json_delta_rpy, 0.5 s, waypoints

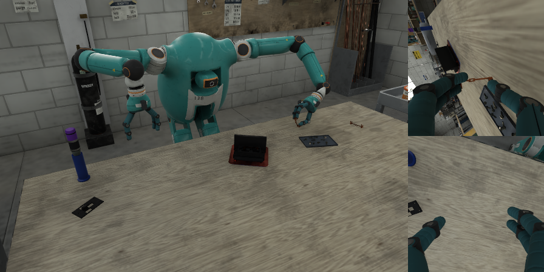R 440 -403 184, 0 0 -100, -31 95 0, 99, tips 0 -59 145, 12 58 147, -12 58 147. L 430 373 56, 25 -83 -50, 13 54 -83, 36, tips 0 27 145, 12 -21 145, -12 -31 146. Base. Camera 1410 -564 664, -81 35 -47, 41 91 -3

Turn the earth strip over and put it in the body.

{"right": {"position": {"x": 0.1, "y": 0.2, "z": 0.0}, "thumb": {"thumb_x": 0.0, "thumb_y": -0.2, "thumb_z": 0.0}, "index": {"index_x": 0.0, "index_y": 0.2, "index_z": -0.4}, "middle": {"middle_x": 0.0, "middle_y": 0.0, "middle_z": -0.3}}, "left": {"position": {"x": -1.9, "y": 1.0, "z": -2.3}, "rotation": {"roll": -15.1, "pitch": 34.5, "yaw": 13.6}, "grip": 0.17, "thumb": {"thumb_x": 0.0, "thumb_y": -5.6, "thumb_z": -1.5}, "index": {"index_x": 0.0, "index_y": -0.5, "index_z": -0.2}, "middle": {"middle_x": 0.0, "middle_y": 6.9, "middle_z": -1.1}}}
